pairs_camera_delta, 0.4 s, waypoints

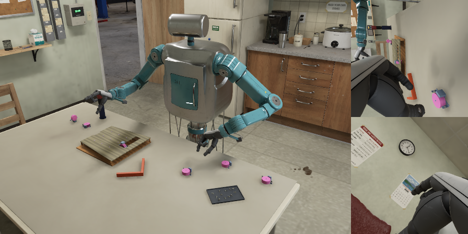R -464 -64 1667, -55 74 -40, -33 -63 -70, 72, tips 15 -12 123, 15 105 124, 6 44 74. L 131 170 1484, -53 84 -9, 63 32 -71, 20, tips 15 -22 124, 15 -71 125, 6 -44 74. Base. Camera 899, -3 -90 -43

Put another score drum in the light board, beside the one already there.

R: position x=+0 y=+0 z=+0 thumb thumb_x=+0 thumb_y=+0 thumb_z=+0 index index_x=+0 index_y=+0 index_z=+1 middle middle_x=+0 middle_y=+0 middle_z=+0 | L: position x=-38 y=+60 z=+31 rotation rx=+0.0 ry=-0.4 rz=-0.2 grip=+1 thumb thumb_x=+0 thumb_y=+0 thumb_z=+0 index index_x=+0 index_y=+0 index_z=+0 middle middle_x=+0 middle_y=+0 middle_z=+0 | base forward=+0 left=+0 turn_left=+0.0
